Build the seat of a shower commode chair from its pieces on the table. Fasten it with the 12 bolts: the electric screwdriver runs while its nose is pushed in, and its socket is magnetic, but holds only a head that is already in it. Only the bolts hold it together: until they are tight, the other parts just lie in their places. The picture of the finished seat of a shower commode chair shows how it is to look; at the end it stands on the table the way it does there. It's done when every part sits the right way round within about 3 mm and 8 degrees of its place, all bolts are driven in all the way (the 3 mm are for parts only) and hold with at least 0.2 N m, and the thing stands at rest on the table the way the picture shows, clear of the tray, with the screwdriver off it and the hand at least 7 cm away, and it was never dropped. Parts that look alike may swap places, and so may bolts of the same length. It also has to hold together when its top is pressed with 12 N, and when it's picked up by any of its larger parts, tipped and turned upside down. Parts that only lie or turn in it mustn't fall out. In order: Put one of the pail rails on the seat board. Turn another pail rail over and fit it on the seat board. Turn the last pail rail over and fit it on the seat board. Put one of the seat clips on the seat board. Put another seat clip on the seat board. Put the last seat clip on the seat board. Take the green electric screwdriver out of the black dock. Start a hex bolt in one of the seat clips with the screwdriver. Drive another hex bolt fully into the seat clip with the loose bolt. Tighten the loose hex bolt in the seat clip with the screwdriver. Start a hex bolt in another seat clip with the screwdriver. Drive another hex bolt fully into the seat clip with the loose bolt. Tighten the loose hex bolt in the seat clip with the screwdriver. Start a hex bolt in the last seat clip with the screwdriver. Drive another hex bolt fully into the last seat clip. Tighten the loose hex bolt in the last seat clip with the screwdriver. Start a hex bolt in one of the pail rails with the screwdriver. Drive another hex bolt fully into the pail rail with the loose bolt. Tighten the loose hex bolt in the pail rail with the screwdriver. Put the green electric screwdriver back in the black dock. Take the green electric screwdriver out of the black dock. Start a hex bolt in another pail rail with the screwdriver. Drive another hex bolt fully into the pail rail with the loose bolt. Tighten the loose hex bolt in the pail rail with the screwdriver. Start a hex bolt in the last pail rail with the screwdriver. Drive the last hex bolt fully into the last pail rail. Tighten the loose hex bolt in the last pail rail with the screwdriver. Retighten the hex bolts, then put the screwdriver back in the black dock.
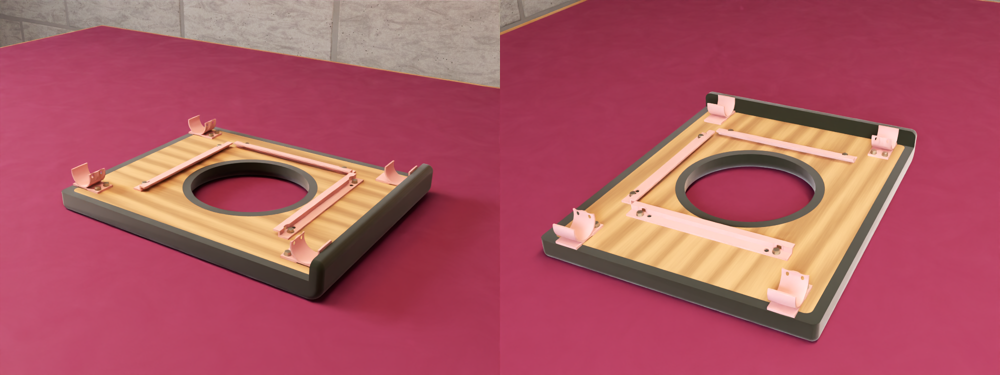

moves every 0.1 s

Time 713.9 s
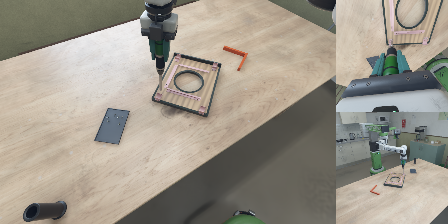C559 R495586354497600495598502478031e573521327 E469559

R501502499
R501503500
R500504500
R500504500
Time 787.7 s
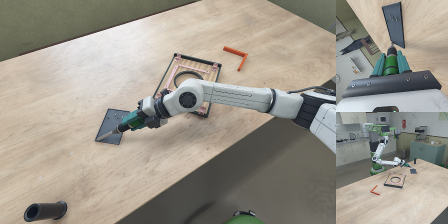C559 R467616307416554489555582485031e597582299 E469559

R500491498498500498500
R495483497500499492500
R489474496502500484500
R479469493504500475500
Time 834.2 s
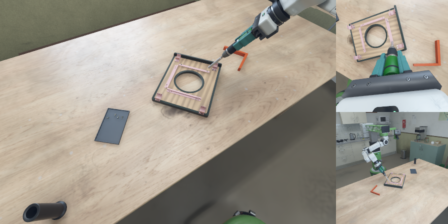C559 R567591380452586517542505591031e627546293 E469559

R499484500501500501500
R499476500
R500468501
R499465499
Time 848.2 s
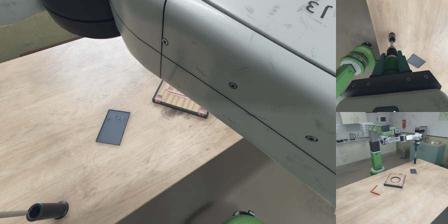C559 R412566244501600500443501582031e480507290 E469559

hold
hold
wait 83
R501499504500499500500
R503499511
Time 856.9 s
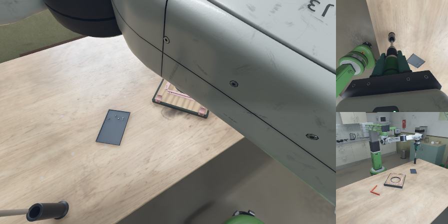C559 R412566245501600500443501582031e480507291 E469559

R507499524500499500500
R511499536500498500500
R514499547500497500500
R515499552500497500500
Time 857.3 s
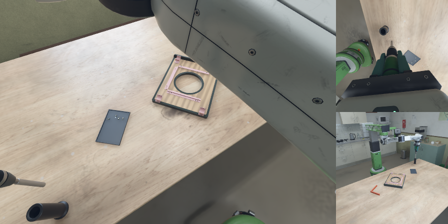C559 R417567261501600500440501580031e488507299 E469559

R516499554500497500500
R517499554500497500500
R517499554500497500500
R517499554500496500500
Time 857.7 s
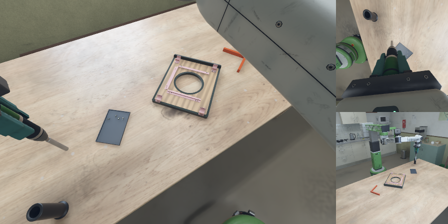C559 R424567284500600499436501577031e501507310 E469559

R517499554500496500500
R518499554500497500500
R518500554500497500500
R518502553500497500500
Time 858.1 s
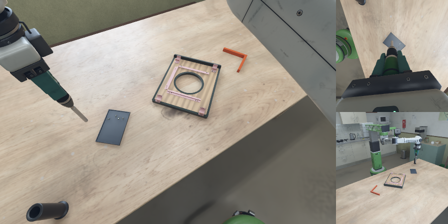C559 R432567308500600499432501574031e513509317 E469559

R516507550500497500500
R515514545500497500500
R511522534
R506528521
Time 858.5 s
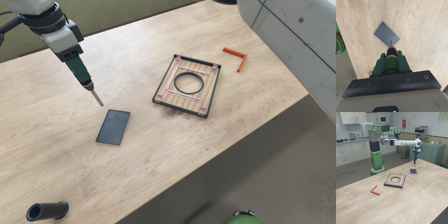C559 R437575325500600498430501571031e519513320 E469559

R502531510
R500532504
R500531501
R500528500
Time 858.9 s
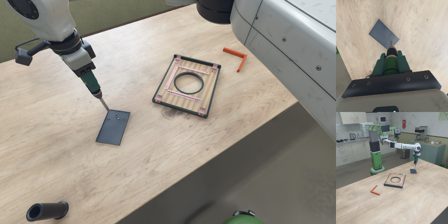C559 R437589326501600498430501572031e519521321 E469559

R501522500
R500513500
R500506500
R500501500
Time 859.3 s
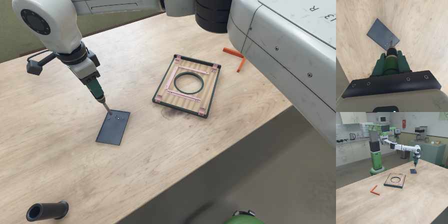C559 R437594327500600499430501572031e519525321 E469559

hold
hold
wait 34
R499500498
R497503496
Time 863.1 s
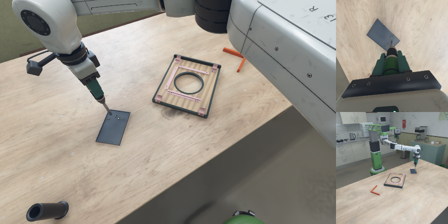C559 R437595326500600499430501572031e519525321 E469559

R495506494
R494507493
R495506494
R498505496
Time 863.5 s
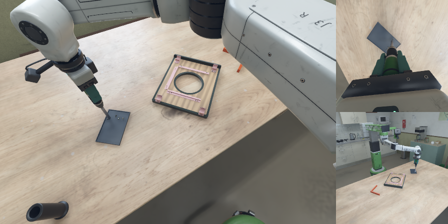C559 R435598324500600499430501572031e516527320 E469559

R500503498500499501500
hold
R500502497
R500500494500499500500
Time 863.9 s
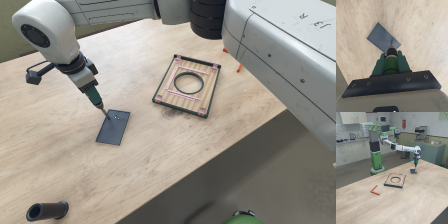C559 R435599323500600499430500571031e517527320 E469559

R500500489500498500500
R500499486500498500500
R499499484500497500500
R499499483499497500500
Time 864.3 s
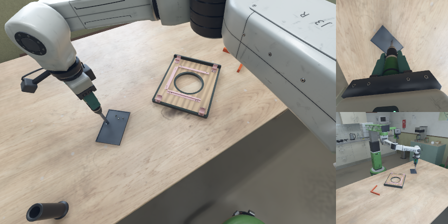C559 R435599317500600500427500568031e517526320 E469559

R499500483499497500500
R499500484500497500500
R499500483500497500500
R499500483
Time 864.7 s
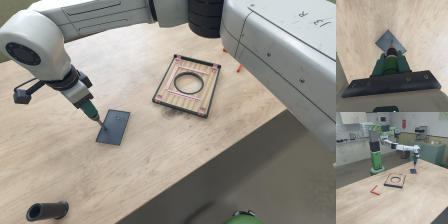C559 R434599310500600499424500565031e516526319 E469559

R499500483499497500500
R500500484500497499500
R500500485500497500500
R499500487
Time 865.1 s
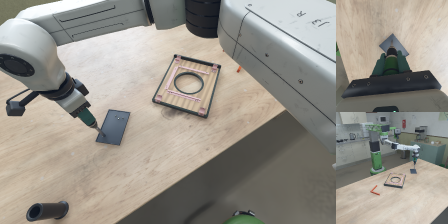C559 R434599304500600500422500562031e514526319 E469559

R499500491499499500500
R498500494
R496500496
R493500496
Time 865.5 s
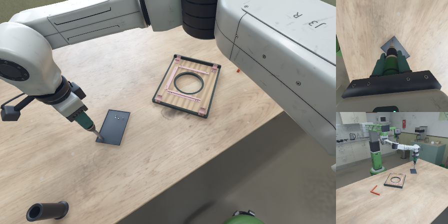C559 R432599301500600499421501562031e513526318 E469559

R492500497
R493500497
R494500498
R496499498
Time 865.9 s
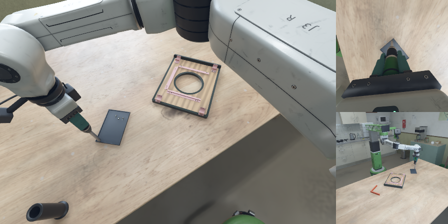C559 R430599300500600499421501562031e510526317 E469559

R498497499
R500493500
R503490504
R507489509
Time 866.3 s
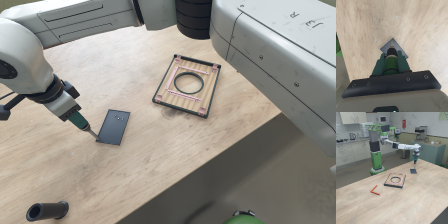C559 R430596301500600499421501562031e510525317 E469559

R508490509
R506492507
R503495504
R502498502
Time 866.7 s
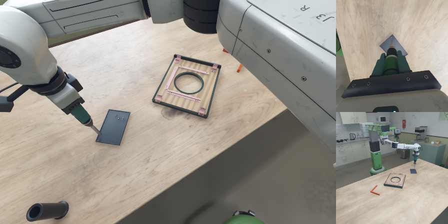C559 R432594304500600499421501562031e513523318 E469559

hold
hold
hold
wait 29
R502499500500500502500
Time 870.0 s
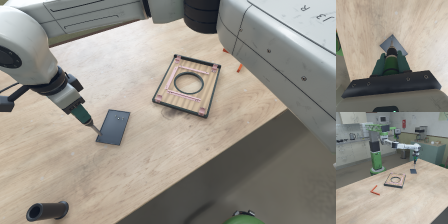C559 R432594304500600499421500562031e513523318 E469559

R507500501499500506500
R516503501497501513500
R528507502496503522500
R536512502494504529500
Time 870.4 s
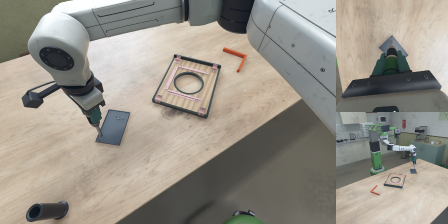C559 R441597305475597496425484564031e530527324 E469559

R540517502492504533500e607553505
R539522501491504534500
R536525500491504535500
R531526499491503533500e586571451
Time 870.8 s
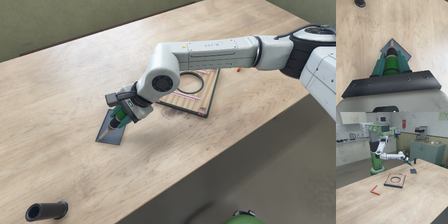C559 R462609306431572488444459572031e580556321 E469559

R524526499493503527500
R516522501495503519500
R507515500497501511500
R502509500
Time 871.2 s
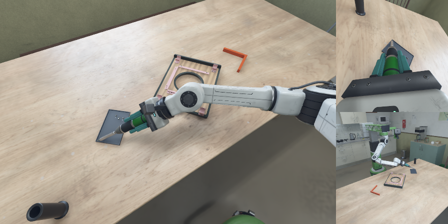C559 R462615305416552486457451576031e593576299 E469559

R500505499
R500503499
R499501499
R497500499
